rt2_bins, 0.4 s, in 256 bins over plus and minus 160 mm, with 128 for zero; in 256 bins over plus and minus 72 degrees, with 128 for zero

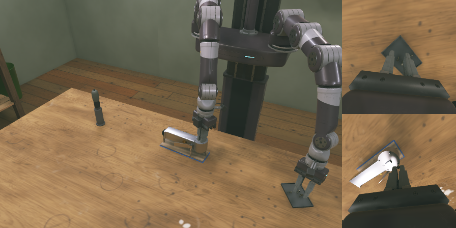R 482 -1 121, 5 -3 -100, 43 90 0, 8. L 503 416 41, 23 -7 -97, -32 -95 0, 27. Base. Camera 1330 327 861, -72 -40 -56, -48 88 -1

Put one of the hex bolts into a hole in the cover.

0 127 128 124 128 128 128 255 128 128 128 128 128 128 181 128 128 128
